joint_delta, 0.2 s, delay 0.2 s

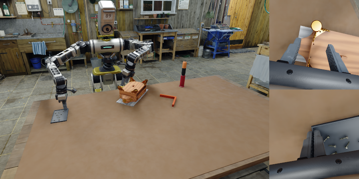R joints 64 54 -72 74 -104 82 -70, 502 -381 775, 1 0 -100, 100 -3 1, 3. L joints 95 19 -98 65 -63 85 -88, 503 54 914, -23 -26 -94, -74 67 0, 56. Torso joints 350. Base. Camera 1610 -195 1407, -86 26 -44, 29 96 0

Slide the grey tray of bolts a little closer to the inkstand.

R481543500584503500541497 L501502500504500499502500 B500500500
